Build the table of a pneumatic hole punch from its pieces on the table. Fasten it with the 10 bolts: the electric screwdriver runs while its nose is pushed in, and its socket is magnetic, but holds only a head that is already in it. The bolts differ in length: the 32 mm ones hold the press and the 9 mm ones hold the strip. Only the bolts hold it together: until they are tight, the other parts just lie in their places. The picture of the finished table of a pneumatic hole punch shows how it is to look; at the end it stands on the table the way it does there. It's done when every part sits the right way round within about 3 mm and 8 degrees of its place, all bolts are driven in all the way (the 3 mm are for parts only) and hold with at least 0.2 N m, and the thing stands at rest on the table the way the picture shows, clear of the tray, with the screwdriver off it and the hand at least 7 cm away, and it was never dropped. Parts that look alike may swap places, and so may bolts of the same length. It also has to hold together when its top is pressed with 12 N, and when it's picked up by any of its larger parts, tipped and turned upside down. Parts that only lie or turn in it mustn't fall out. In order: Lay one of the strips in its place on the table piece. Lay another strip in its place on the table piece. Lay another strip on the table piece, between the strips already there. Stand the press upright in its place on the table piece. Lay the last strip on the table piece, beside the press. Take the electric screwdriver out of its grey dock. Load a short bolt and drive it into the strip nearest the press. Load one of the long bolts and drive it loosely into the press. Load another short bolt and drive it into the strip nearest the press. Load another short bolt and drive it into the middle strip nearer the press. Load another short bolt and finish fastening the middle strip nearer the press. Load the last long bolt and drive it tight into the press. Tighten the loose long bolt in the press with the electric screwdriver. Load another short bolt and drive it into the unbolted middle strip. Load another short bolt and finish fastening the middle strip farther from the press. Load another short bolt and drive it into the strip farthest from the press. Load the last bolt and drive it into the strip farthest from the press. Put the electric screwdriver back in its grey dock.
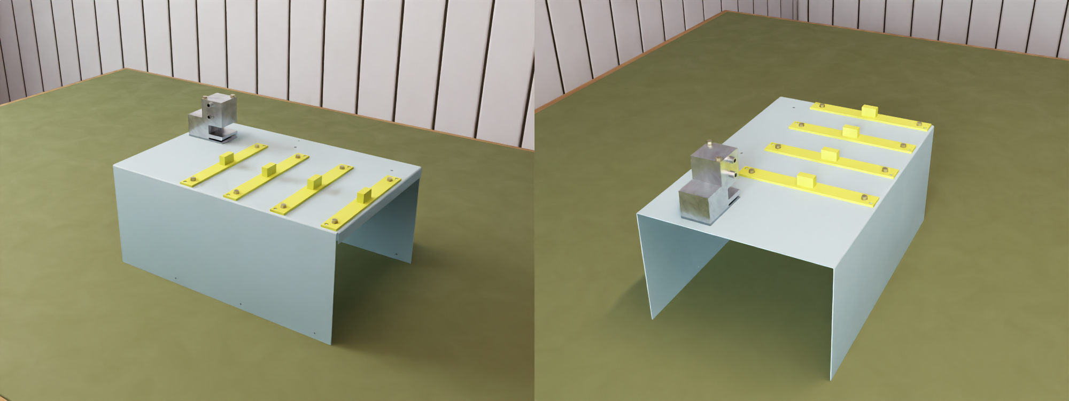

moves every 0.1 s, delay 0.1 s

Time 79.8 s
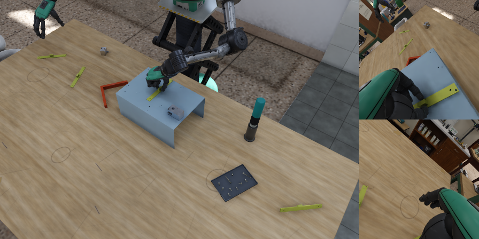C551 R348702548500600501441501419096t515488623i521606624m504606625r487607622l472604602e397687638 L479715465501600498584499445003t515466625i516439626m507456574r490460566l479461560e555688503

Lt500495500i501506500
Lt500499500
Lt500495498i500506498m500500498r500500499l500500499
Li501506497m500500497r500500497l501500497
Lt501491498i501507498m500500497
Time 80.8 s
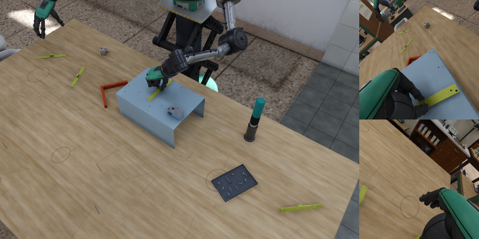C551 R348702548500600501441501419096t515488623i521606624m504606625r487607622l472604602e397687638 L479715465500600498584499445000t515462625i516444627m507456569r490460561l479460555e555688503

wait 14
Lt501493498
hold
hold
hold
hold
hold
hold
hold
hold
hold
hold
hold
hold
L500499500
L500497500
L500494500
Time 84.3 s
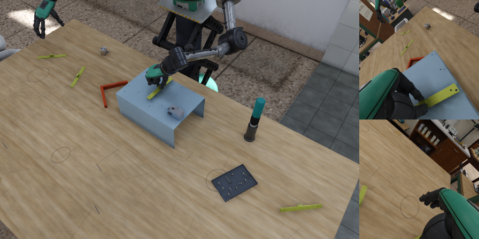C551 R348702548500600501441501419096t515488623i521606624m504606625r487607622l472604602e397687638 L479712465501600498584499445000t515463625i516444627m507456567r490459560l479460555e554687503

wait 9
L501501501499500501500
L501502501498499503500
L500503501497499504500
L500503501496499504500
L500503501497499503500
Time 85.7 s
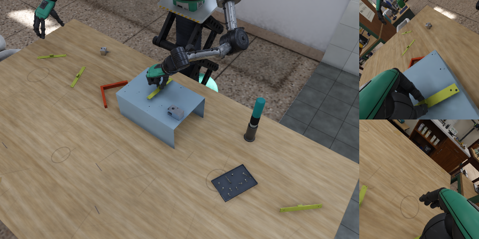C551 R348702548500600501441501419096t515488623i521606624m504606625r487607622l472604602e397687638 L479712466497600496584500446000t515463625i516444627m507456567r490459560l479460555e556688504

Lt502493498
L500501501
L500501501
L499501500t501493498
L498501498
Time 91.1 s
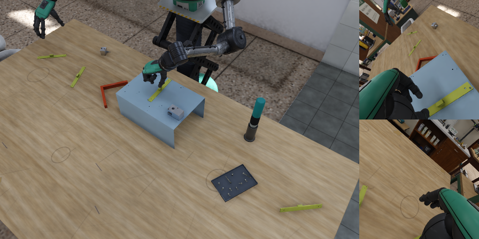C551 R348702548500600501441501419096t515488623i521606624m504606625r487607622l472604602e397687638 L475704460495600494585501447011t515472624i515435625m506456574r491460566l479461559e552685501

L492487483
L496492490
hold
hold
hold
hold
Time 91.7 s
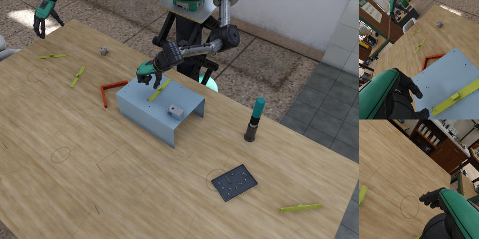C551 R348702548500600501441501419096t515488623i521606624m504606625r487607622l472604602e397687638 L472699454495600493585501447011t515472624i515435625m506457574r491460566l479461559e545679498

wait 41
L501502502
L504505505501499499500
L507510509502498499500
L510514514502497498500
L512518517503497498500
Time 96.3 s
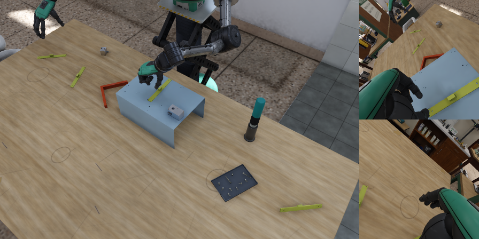C551 R348702548500600501441501419096t515488623i521606624m504606625r487607622l472604602e397687638 L473701456496600494585501448011t515472624i515435625m506457574r491460566l479461559e547681499

L512518518503496498500
L510518516503497498500i500501500
L508518511502497498500t500496499i500505499m500500498r499500499l500500498
L505517507m500500497r499500497
L503514504m500500497l501500497
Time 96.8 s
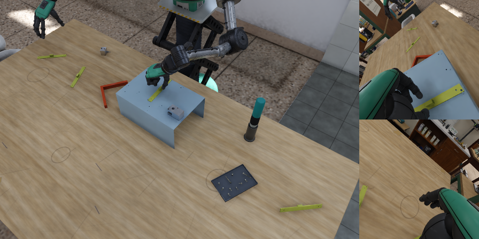C551 R348702548500600501441501419096t515488623i521606624m504606625r487607622l472604602e397687638 L479711464499600498588500453010t515471624i515436625m506457574r490459565l479461559e556687503

L501509502t500498500m500500497r500500497
Li500501500m500500497r500499497l501499498
Lt500499500m500500497l500499498
L500500500t500499500i500501500r500499498
Lt500498500i500501500
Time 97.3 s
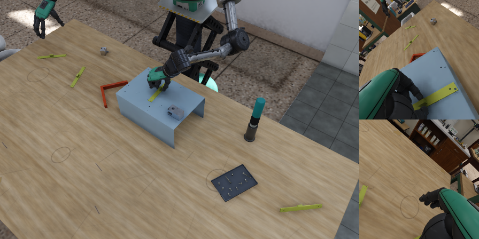C551 R348702548500600501441501419096t515488623i521606624m504606625r487607622l472604602e397687638 L480715465500600499589500454004t516467623i516440624m506456569r490459561l479460555e557689505

Li500501500
Lt500498500i500501500m500500499
Li500501500
Li500502500
Lt499499500
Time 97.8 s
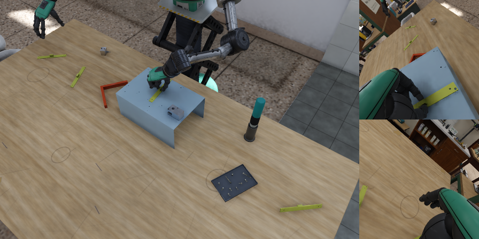C551 R348702548500600501441501419096t515488623i521606624m504606625r487607622l472604602e397687638 L480715465500600499589500454001t516465623i516442624m506456567r490459560l479460555e557689505

hold
Lt500498500i500502500
L500499500
L500498500t500498500
Lt500497499i500503499
hold
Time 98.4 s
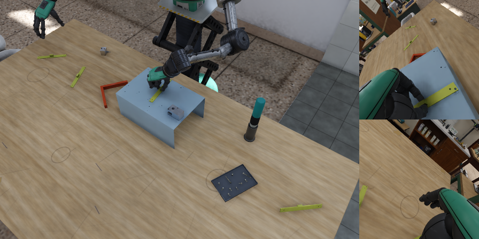C551 R348702548500600501441501419096t515488623i521606624m504606625r487607622l472604602e397687638 L479715465500600499589500454000t515464624i516443625m506457567r490459560l479460555e557689505

hold
hold
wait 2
L500499501
L500497501
L500494500
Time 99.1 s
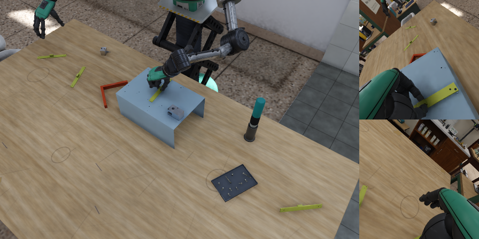C551 R348702548500600501441501419096t515488623i521606624m504606625r487607622l472604602e397687638 L479715465500600499589500454000t515463623i516443625m506457567r490459560l479460555e557689505

L499491500
L499491500
L500494500
hold
hold
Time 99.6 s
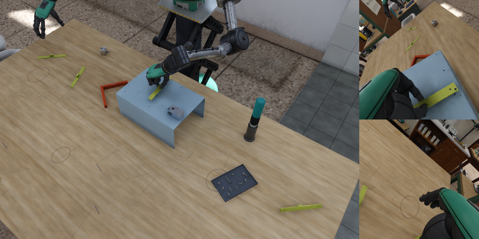C551 R348702548500600501441501419096t515488623i521606624m504606625r487607622l472604602e397687638 L479711465500600499589500453000t515463623i516443625m506457567r490459560l479460555e556688504

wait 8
L500501501500501500500
L500503502499505501500
L500504502498507501500
L499504502498508502500
L499504502498507502500
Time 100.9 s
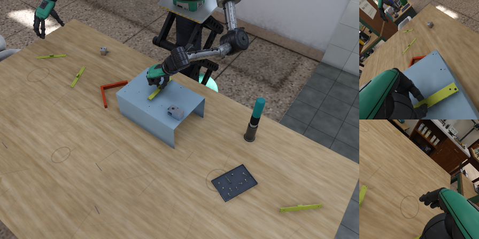C551 R348702548500600501441501419096t515488623i521606624m504606625r487607622l472604602e397687638 L479713466499600497585500448000t515463623i516443625m506457567r490459560l479460555e556688504

L500503501
L500502501
L501501501
hold
L499500499
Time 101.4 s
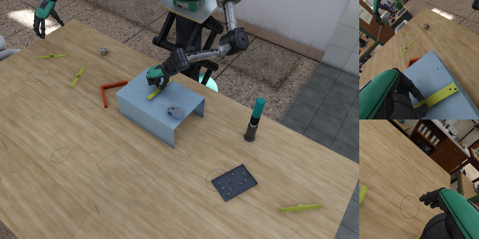C551 R348702548500600501441501419096t515488623i521606624m504606625r487607622l472604602e397687638 L479714466497600496582500443000t515463623i516443625m506457567r490459560l479460555e556688504

hold
L500500500
L502500500t500498500
L501500499
hold
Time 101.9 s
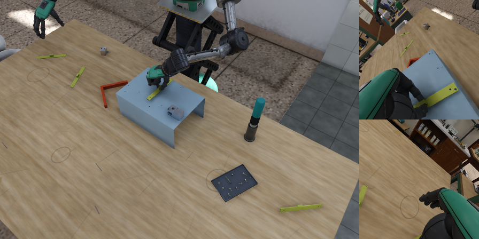C551 R348702548500600501441501419096t515488623i521606624m504606625r487607622l472604602e397687638 L479714466497600496583500444000t515464624i516444625m506457567r490459560l479460555e556688504

L501499500t500497499
hold
L501500500
L500501499
L500501499
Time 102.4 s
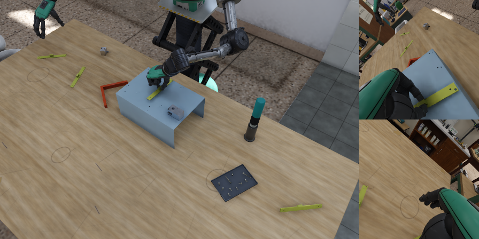C551 R348702548500600501441501419096t515488623i521606624m504606625r487607622l472604602e397687638 L479714466497600496583500444000t515463623i516443625m506457567r490459560l479460555e556688504

L500501500
L499501502
L498501502
hold
hold
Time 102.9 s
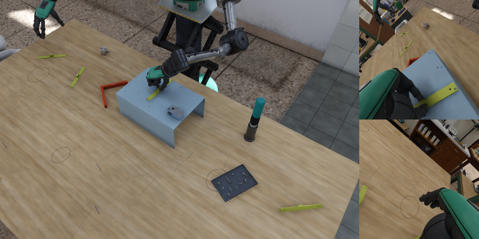C551 R348702548500600501441501419096t515488623i521606624m504606625r487607622l472604602e397687638 L479715466497600496583500444000t515463623i516443625m506457567r490459560l479460555e556689504

L502501499
L503501499
hold
Li501504499
L500500500
L499500500
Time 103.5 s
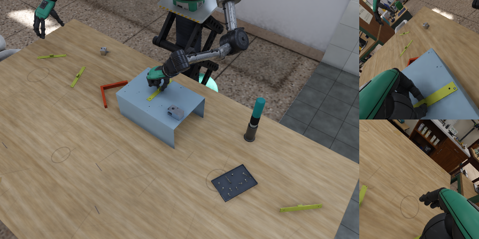C551 R347702548500600501441501419096t515488623i521606624m504606625r487607622l472604602e397687638 L479715466497600496582500443000t515463623i516443625m506457567r490459560l479460555e556689504

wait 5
Lt501498500i500503499
hold
hold
hold
Lt500497499
hold
Lt500498500i500502500
Lt501500500i500501500
Lt500501500i500499500
Lt500502500i500498500
Lt500503500i500497500
Lt500503500i499497500
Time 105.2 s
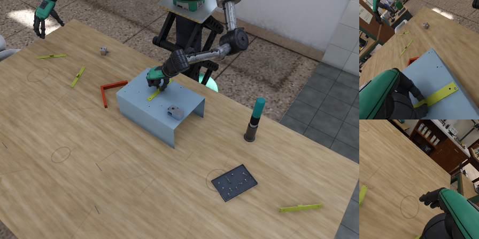C551 R348702548500600501441501419096t515488623i521606624m504606625r487607622l472604602e397687638 L479715466497600496583500444000t515464624i516442625m506456567r490459560l479460555e556689504

hold
Lt500502500i499498500m500500502r500500502l500500501
Lt500502500i500498500m500501503r500501503l500501502
Li500498500m500500505r500502503l500501504
L500497500t500502500i500497500m500500505r500501503l501501503
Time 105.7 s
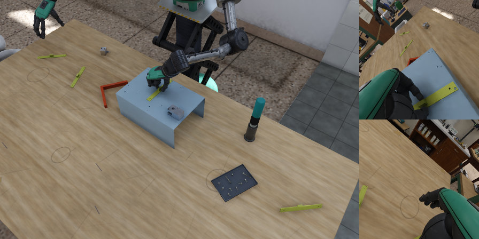C551 R348702548500600501441501419096t515488623i521606624m504606625r487607622l472604602e397687638 L479715466497600496583500444005t515468624i516439625m506457570r490459562l478461556e556689504

L500491500m500500502
L498483497t500503500i499497500m500500502r500500502l500500501
L493475491r500500502l500500501
L488473484
L484476477
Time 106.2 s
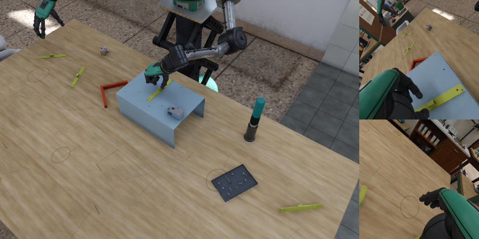C551 R348702548500600501441501419096t515488623i521606624m504606625r487607622l472604602e397687638 L477707463497600496582500443011t515472624i515435625m506457574r490460566l479461559e554686502

L484482476
L488487481
L493492489
L498496495
hold
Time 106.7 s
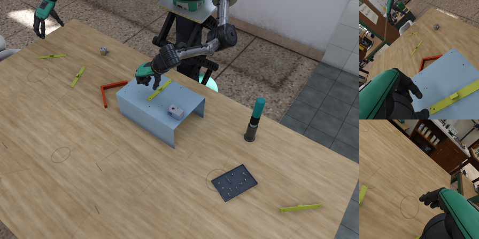C551 R348702548500600501441501419096t515488623i521606624m504606625r487607622l472604602e396687638 L471700454497600496582500443011t515472624i515435625m506457574r490460566l479461559e542677497

hold
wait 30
Rm500499500
Ri498500500m500485500r500492501l500499501
Ri496500500m500453485r500462496l502480507
Ri495500500m501445465r502437471l505448498
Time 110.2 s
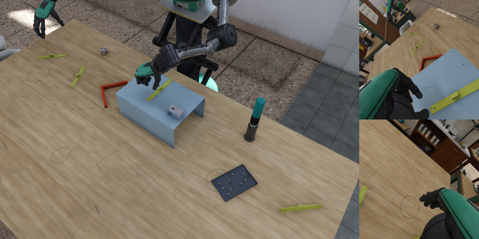C551 R348702548500600501441501419096t515488623i520606624m504597625r487602622l472603603e397687638 L471700454497600496583500444011t515472624i515435625m506457574r490460566l479461559e542677497

Rm502458453r502446450l507437471
Ri498500500m502482464r502473451l505458452
Rr501495473l502487461
Rl500501482
Rr500501497
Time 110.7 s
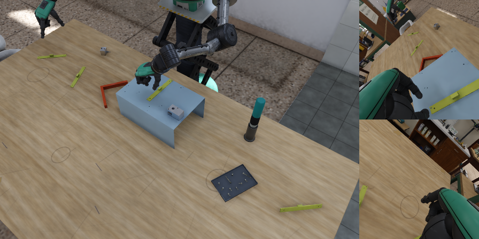C551 R348702548500600501441501419072t515488623i516605624m506544575r490540568l478539563e397687638 L471700454497600496583500444011t515472624i515435625m506457574r490460566l479461559e542677497

Rr500500498l501500498
Rr500500499
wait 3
R498502502500498500500t500501500i500499500
R495507505500495500500t500510503i500490503m500500498r500501499l500500499
R491514509500491500500t500525504i500476504m500500497r500500497l500500497
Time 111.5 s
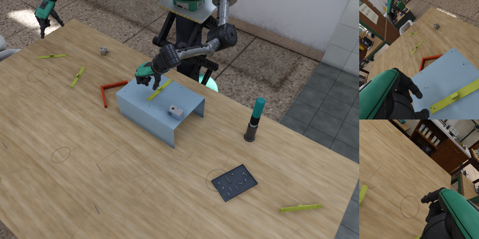C551 R347703549500600501443501418070t515489623i516604624m506543575r490540566l479539560e397687638 L471700454497600496583500444011t515472624i515435625m506457574r490460566l479461559e542677497

R488521511500487500500t501539502i501462502m500500497
R486525512500485500500m500500497r500500497l501500497
R485526512500484500500t502527496i502474496m500500497r500500497l501501497
R485526512499484500500t499490498i499511498m500500502r500500502l500500502
R485526512499484500500m500500502r500501503l500500503
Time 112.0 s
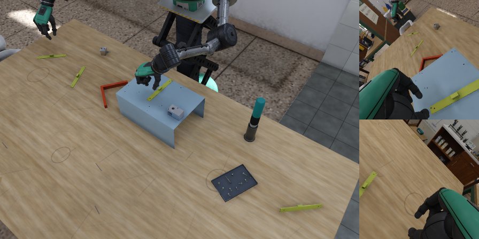C551 R341714554500600501464501407006t517532625i517561626m506543570r490540562l479540555e397687642 L471700454497600496583500444011t515472624i515435625m506457574r490460566l479461559e542677497

R485526512500484500500t498495500i498505500l500500503
R484525512500484500500t499500500i499499500m500500502r500500502l500500502
R484526512500484500500t500509500i500495500
R485528511500484500500t500504500i500497500
R488526509500487500500t501513498i501489498m500501500r500500499l500500499
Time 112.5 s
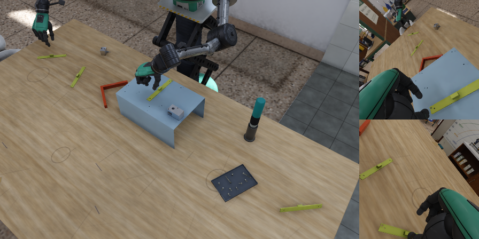C551 R333728561500600501492501400020t515523625i515572626m506543574r490540566l479539560e397687638 L471700454497600496583500444011t515472624i515435625m506457574r490460566l479461559e542677497

R492521506500492501500t502524492i503476493m500500497r500500497l500500497
R496513504t504535485i505467486l501500497 L500499500
R499506502t503525489i504477490m500500497r500500497l501501497
Rt499485505i498513505m500500502r500500502l500500502
R500499500500500500500t499485505i498513505r500500502l500500502
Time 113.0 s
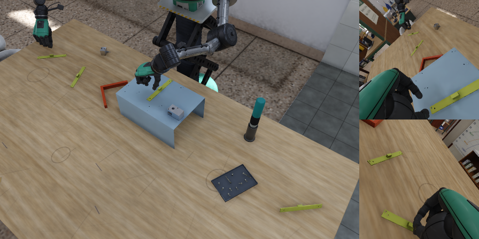C551 R330736563500600501502501400000t516543619i517553621m506543571r490540563l479539557e396686633 L471700454497600496583500444011t515472624i515435625m506457574r490460566l479461559e542677497

hold
Rm500500502r500500501l500500501
R501500500l500500501
hold
hold
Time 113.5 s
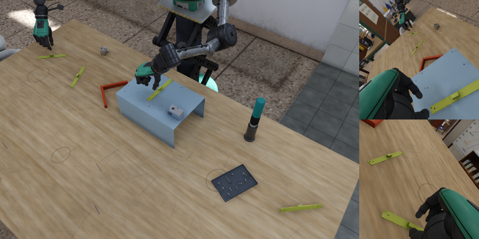C551 R330736563500600501502501400011t515529624i515565626m506543574r490540566l478539559e396686633 L471700454497600496583500444011t515472624i515435625m506457574r490460566l479461559e542677497

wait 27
R499501500
R498505499
R496510497
R493517495
R492520494500499500500t500501500i500499500
R494519495
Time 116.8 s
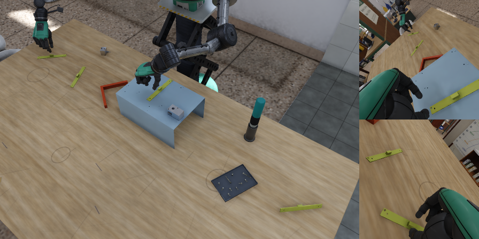C551 R328740562500600501502501400011t515528624i515565626m506543575r490540566l478539559e396686629 L471700454497600496583500444011t515472624i515435625m506457574r490460566l479461559e542677497

R497516496
R499513498t500505499i500494499m500500498r500501499l500500499
R500509499t500505499m500500497r500500497l501500497
R500505500t500505499m500500497
Rt500498501i500502501m500500501r500500502l500500501
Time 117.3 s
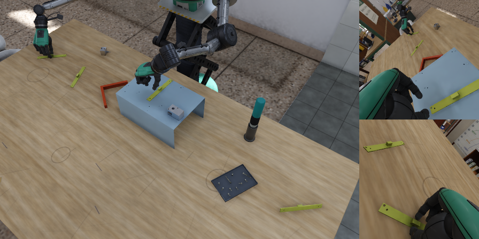C551 R327748560500600501503501400005t515532624i516560625m507543573r490540565l479539558e395685622 L471700454497600496583500444011t515472624i515435625m506457574r490460566l479461559e542677497

Rt500497501i499504501r500500502l500500502
Rt500500501i500499501r500500503l500500503
Rt500504500i500497500
Rt500505500i500496500
R500501501t500505500i501494500
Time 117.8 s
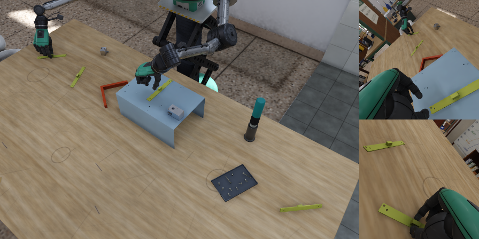C551 R327748560500600501503501400002t515534624i516559626m507543574r490540566l479539560e395685622 L471700454497600496583500444011t515472624i515435625m506457574r490460566l479461559e542677497

R500500501t500505500
Rt500499500i501493500
Rt500504499i501495498r500500499l500500499
Rt500506498i501493497m500500498r500500497l500500497
Ri501496498m500500497
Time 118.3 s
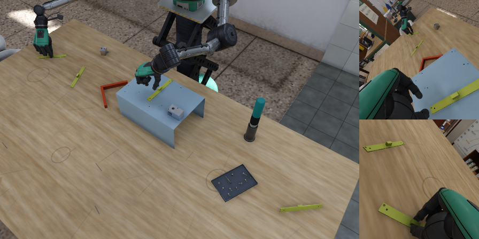C551 R327748560500600501503501400000t515535625i516554626m507543574r490540566l479539559e395685622 L471700454497600496583500444011t515472624i515435625m506457574r490460566l479461559e542677497

Ri501497498m500500497r500500497l501500497
Rt501507498i500498498m500500497r500500497l501501498
Rm500500497l500501498
Rr500501498
Ri501495498m500500498l500500499
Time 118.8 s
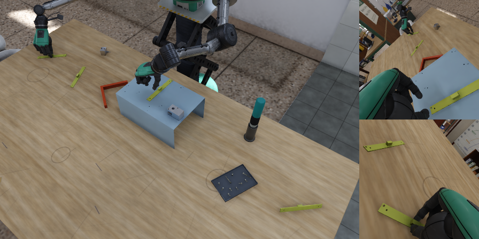C551 R327748560500600501503501400000t515536625i516555626m507544569r491540561l479540555e395685622 L471700454497600496583500443011t515472624i515435625m506457574r490460566l479461559e542677497

R500498500
R501493500i501495499r499501499
R501485500
R502476501
R501470501
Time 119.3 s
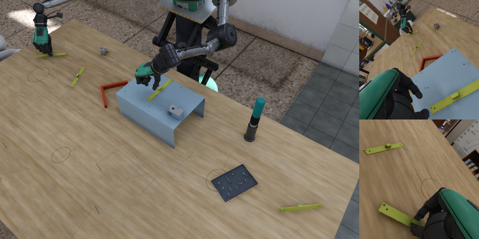C551 R327744560500600501503501400000t515537624i516556626m507544567r490541560l479540555e395685624 L471700454497600496583500444011t515472624i515435625m506457574r490460566l479461559e542677497

R501467501
R500470500
R500477499
R499485499
hold
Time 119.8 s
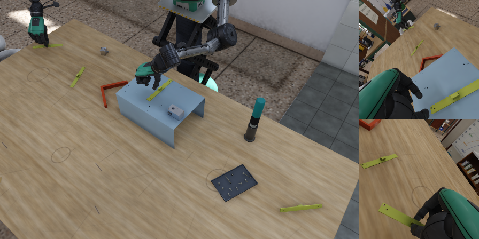C551 R327730560499600501503501400000t515537624i516556626m507543567r490541560l479540555e394683629 L471700454497600496583500444011t515472624i515435625m506457574r490460566l479461559e542677497

R500498500
hold
hold
Rt501506498
hold
B500504500
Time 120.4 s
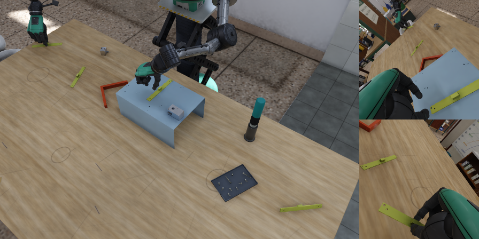C551 R327729560500600501503501400000t515537624i516556626m507543567r490541560l479540555e394683629 L471700454497600496583500444011t515472624i515435625m506457574r490460566l479461559e542677497

Rt501505499 B500514500
B500528500
B500541500
B501551500
B501556500
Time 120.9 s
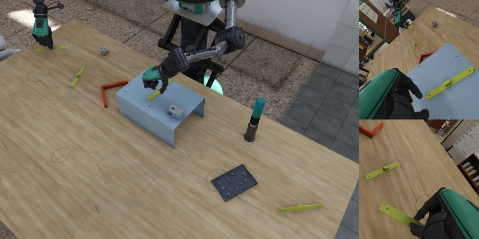C551 R337730553500600501503501400000t515537625i516556626m507543567r490541560l479540555e402683623 L481700447497600496582500443011t515472624i515435625m506457574r490460566l479461559e550677491

B501557500
B500554500
B500547500
B500535500
B500522500
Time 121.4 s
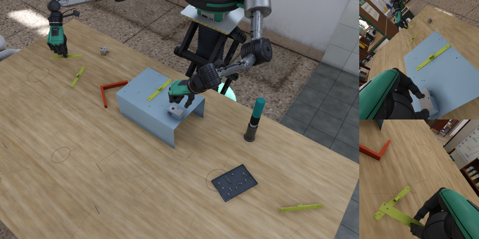C551 R359729536500600501503501400000t515537625i516556626m507543567r490541560l479540555e424683606 L503700430497600496583501444011t515472624i515435625m506457574r490460566l479461559e572677474

hold
hold
hold
hold
hold
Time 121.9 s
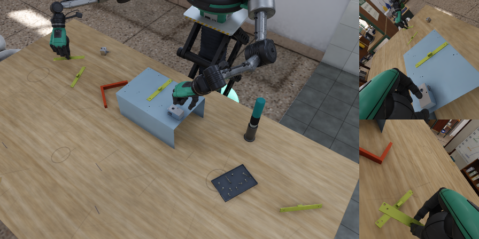C551 R361730535500600501503501400000t515537625i516556626m507543567r490541560l479540555e428683603 L505700428497600496582500443011t515472624i515435625m506457574r490460566l479461559e576677471

hold
hold
hold
hold
hold
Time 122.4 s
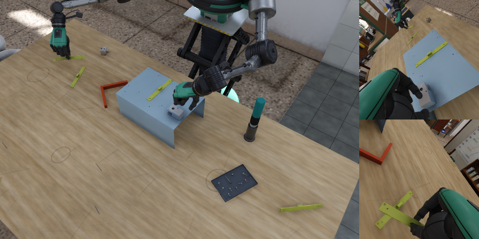C551 R362729534500600501503501400000t515537625i516556626m507543567r490541560l479540555e428683603 L506700428497600496583500444011t515472624i515435625m506457574r490460566l479461559e576677471

hold
Rt502505498
hold
Rt501505498
hold
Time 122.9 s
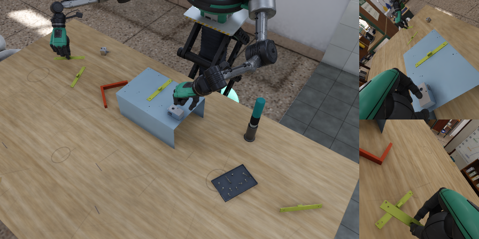C551 R362729534500600501503501400000t516537624i516556626m507543567r490541560l479540555e428683603 L506700428497600496583500444011t515472624i515435625m506457574r490460566l479461559e576677471

hold
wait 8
Rt500505499
R505498498500496500500
R511497494500492500500
R521494488500486500500
